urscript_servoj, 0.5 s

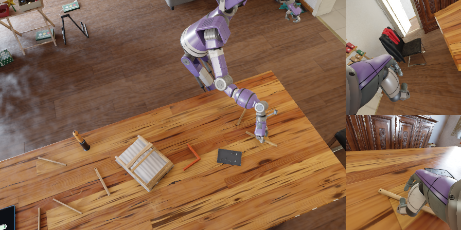R joints 54 31 2 63 -8 -67 92, 578 -557 783, 42 -3 -91, -6 -100 1, 12, tips 18 28 106, 17 67 107, 6 43 74, -10 40 66. L joints 61 66 -15 119 69 -83 20, 483 299 1023, 0 0 -100, -97 26 0, 12, tips 17 -28 106, 17 -67 107, 6 -43 74, -10 -40 66. Torso joints 418. Base. Camera 490 -1496 2397, -28 46 -84, 90 42 -7
servoj([0.9463, 0.5495, 0.0380, 1.0984, -0.1386, -1.1642, 1.6126]) # right
rq_move(222) # right
set_thumb([0.018, 0.028, 0.106]) # right
set_index([0.017, 0.067, 0.107]) # right
set_middle([0.006, 0.043, 0.074]) # right
set_ring([-0.010, 0.040, 0.066]) # right
servoj([1.0705, 1.1547, -0.2612, 2.0843, 1.1991, -1.4527, 0.3526]) # left
rq_move(222) # left
set_thumb([0.017, -0.028, 0.106]) # left
set_index([0.017, -0.067, 0.107]) # left
set_middle([0.006, -0.043, 0.074]) # left
set_ring([-0.010, -0.040, 0.066]) # left
set_torso([0.418])
set_base([0.000, 0.000, 0.0000])

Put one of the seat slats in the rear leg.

servoj([0.9861, 0.5226, 0.0288, 0.9710, -0.1949, -1.0931, 1.6811]) # right
rq_move(223) # right
set_thumb([0.017, 0.027, 0.106]) # right
rq_move(221) # left
set_thumb([0.017, -0.027, 0.106]) # left
set_middle([0.006, -0.042, 0.073]) # left
